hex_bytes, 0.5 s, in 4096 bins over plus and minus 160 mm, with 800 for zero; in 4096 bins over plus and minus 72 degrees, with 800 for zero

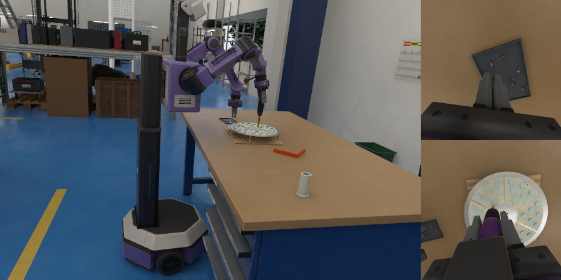R 338 302 1874, 22 97 6, 26 1 -97, 36. L 205 473 2161, 3 99 12, -98 0 18, 6. Base. Camera 523, 2 29 96, 100 -8 0

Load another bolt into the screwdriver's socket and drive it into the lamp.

800800800800800800FFA82781D8D57EB82470CEA2800800800
